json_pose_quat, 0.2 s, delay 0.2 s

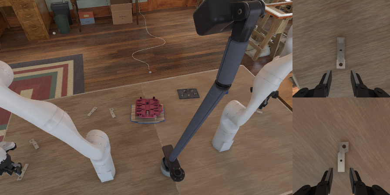R 217 -689 77, -2 -3 -100, 78 -63 0, 34. L 145 764 75, 0 0 -100, -29 -96 0, 38. Camera -408 223 989, 68 -17 -71, -25 -97 -1
{"right": {"position": [0.217, -0.689, 0.077], "rotation": [0.008, 0.902, 0.432, -0.016], "gripper": 0.034}, "left": {"position": [0.145, 0.764, 0.075], "rotation": [0.001, 0.989, -0.147, 0.000], "gripper": 0.038}}

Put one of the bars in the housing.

{"left": {"position": [0.144, 0.764, 0.063], "rotation": [0.001, 0.989, -0.149, 0.000]}}
